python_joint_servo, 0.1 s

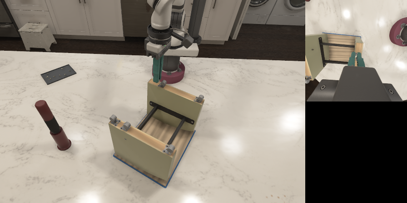R joints 13 6 116 -18 68 88, 306 -71 218, -1 1 -100, -87 49 1, 6. Camera 796 -96 610, -69 2 -72, -1 100 4
arm.servo_j([0.231, 0.111, 2.024, -0.322, 1.188, 1.528])
arm.gripper.move(0.006)

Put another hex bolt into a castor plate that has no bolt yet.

arm.servo_j([0.229, 0.125, 2.042, -0.312, 1.149, 1.550])
arm.gripper.move(0.000)
